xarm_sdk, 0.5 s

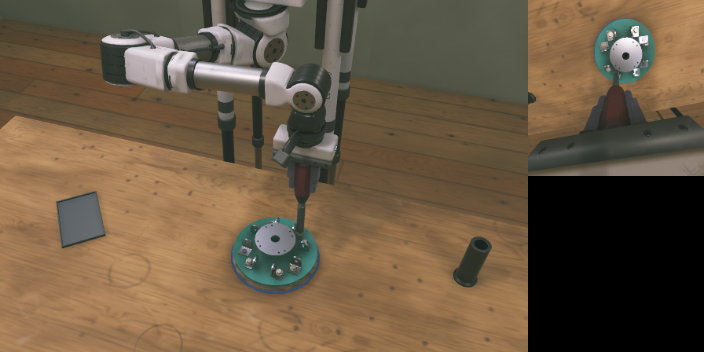R 571 199 186, -1 0 -100, -1 -100 0, 31. Base. Camera 1236 345 869, -68 -23 -70, -31 95 -1
arm.set_servo_cartesian([570.8, 199.2, 185.7, -179.9, 0.3, -0.5])
arm.set_gripper_position(241)
base.move(0.0, 0.0, 0.0)

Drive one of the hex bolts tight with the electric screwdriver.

arm.set_servo_cartesian([573.5, 200.0, 184.6, -179.9, 0.2, -0.5])
arm.set_gripper_position(2)
base.move(-0.1, 0.2, 0.0)
